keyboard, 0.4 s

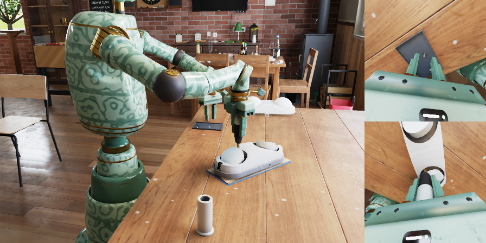R 194 394 1043, 3 100 4, 52 2 -86, 30. L 132 484 1479, 1 100 -4, -84 -1 -54, 30. Base. Camera 542, -1 32 95, 100 2 0

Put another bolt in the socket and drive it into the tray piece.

R> x30
